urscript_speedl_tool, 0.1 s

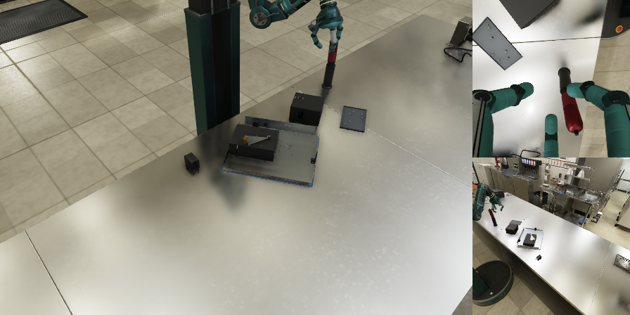R 360 690 1345, 17 98 7, -14 -5 99, 50, tips 0 -35 152, 28 16 152, -28 16 151. Base. Camera 932, 0 69 72, 100 0 0

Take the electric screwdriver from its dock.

speedl(in_tool([-0.135, 0.124, -0.054, -0.07, 0.29, -1.16]), a=5)
rq_move(152)
set_thumb([0.000, 0.000, 0.000])
set_index([0.000, 0.000, 0.000])
set_middle([0.000, 0.000, 0.000])
set_base([0.000, 0.000, 0.00])
